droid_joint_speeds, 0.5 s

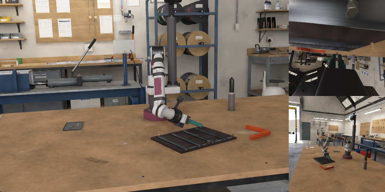R joints 11 66 88 22 96 -7, 349 119 42, -32 85 -43, -93 -36 0, 6. Camera 1698 -378 447, -97 17 -18, 18 98 -3

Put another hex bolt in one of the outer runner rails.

[0.00, 0.03, -0.01, 0.01, -0.02, -0.02, 1.00]
